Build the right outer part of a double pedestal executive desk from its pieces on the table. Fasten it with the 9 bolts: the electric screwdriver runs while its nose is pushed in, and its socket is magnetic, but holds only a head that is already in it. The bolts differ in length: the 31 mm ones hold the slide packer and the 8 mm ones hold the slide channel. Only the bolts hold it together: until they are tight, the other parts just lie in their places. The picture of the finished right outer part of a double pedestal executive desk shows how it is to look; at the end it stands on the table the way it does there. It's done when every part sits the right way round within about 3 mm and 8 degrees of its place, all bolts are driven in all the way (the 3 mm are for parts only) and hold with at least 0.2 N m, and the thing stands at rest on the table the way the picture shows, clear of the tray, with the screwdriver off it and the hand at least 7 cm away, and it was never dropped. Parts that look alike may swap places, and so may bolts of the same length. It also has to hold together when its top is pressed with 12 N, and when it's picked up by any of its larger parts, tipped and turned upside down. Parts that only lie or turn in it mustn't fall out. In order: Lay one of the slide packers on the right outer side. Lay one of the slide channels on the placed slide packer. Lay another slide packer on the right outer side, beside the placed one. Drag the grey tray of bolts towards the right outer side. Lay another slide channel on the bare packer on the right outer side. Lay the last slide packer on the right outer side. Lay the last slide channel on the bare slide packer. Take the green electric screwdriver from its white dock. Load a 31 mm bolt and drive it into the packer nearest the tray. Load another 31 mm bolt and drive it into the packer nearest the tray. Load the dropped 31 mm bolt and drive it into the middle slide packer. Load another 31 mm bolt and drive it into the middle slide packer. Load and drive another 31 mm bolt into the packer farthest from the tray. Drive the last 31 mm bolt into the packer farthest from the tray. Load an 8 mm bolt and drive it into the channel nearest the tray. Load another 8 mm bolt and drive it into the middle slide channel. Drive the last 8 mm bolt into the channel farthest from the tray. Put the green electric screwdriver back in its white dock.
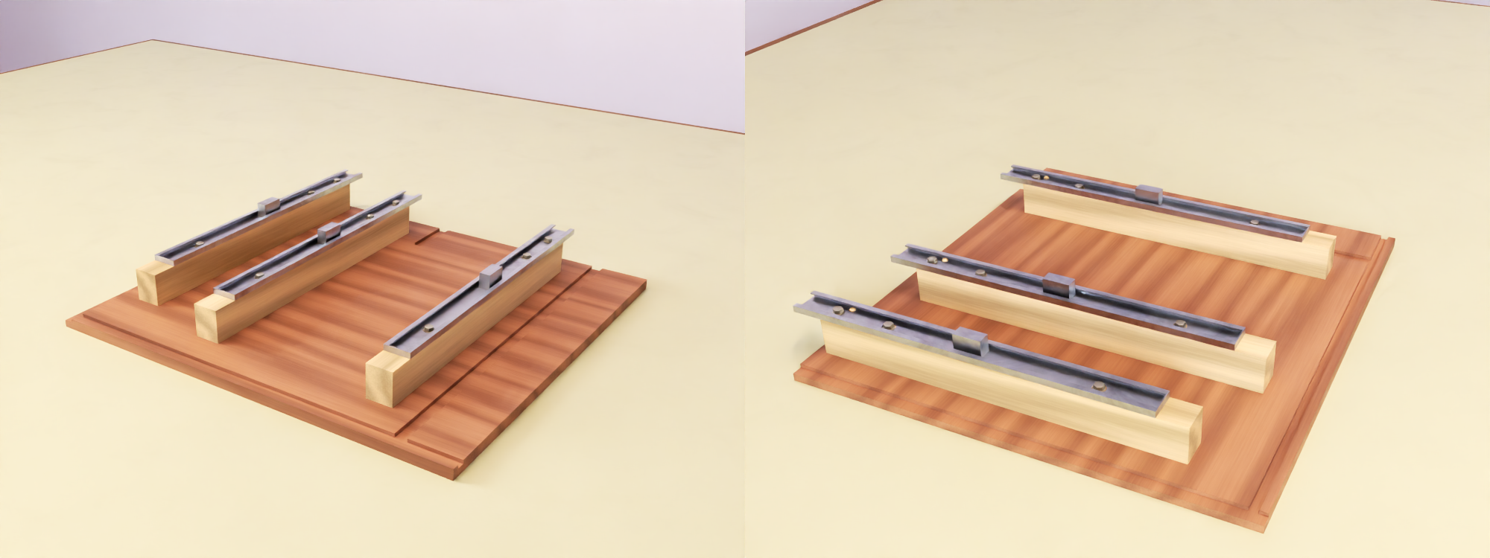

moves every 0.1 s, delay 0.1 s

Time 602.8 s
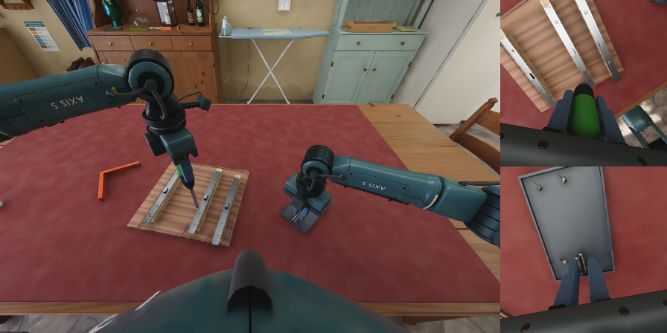C545 R536626328500600501572501430014e603566292 L463580328501600500559499420031e394534298 E500545

hold
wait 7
L500500500
L499501500
L499502500
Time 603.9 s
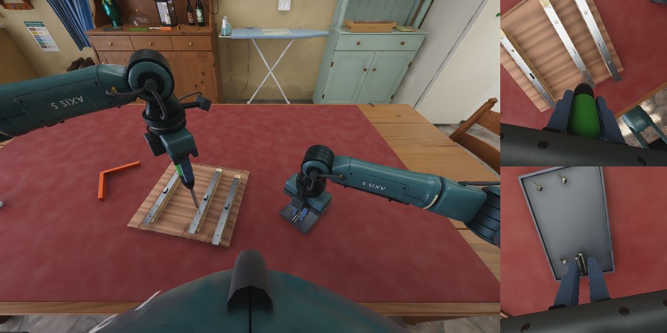C545 R536626328500600501572501430014e603566292 L463580328501600500559499420031e394535298 E500545

L500502500
hold
L500501500
hold
